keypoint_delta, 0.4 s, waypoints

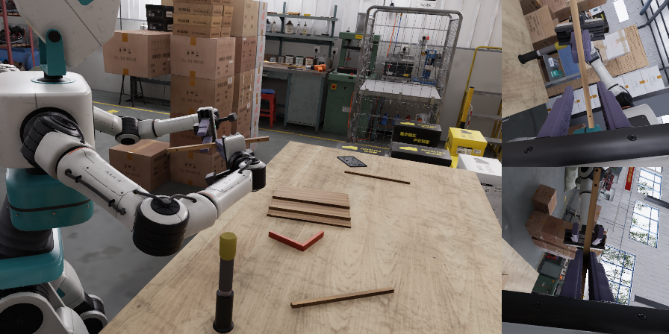R -61 358 1132, -34 4 94, -19 -98 -3, 10. L -117 368 1189, 0 3 -100, -18 -98 -3, 40. Base. Camera 678, 2 35 94, 100 -7 0

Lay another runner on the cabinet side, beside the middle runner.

R500500500498490500502510500 L500501465
